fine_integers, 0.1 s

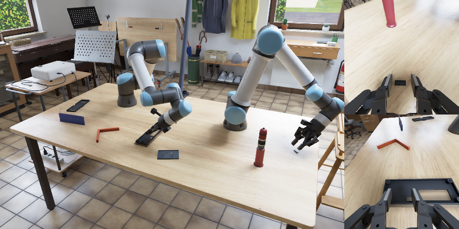R 454 37 74, 5 -77 -64, -100 -2 -6, 43. L 203 795 48, 46 -51 -73, -74 -67 0, 40. Camera 1565 768 819, -79 -42 -44, -46 89 -2
45416,3676,7363,17135,-17274,8614,4259,20304,79492,4810,24421,-10895,9632,4045

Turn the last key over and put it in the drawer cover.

45418,3680,7366,17135,-17274,8614,4260,20390,79503,4801,24332,-10857,9774,3446
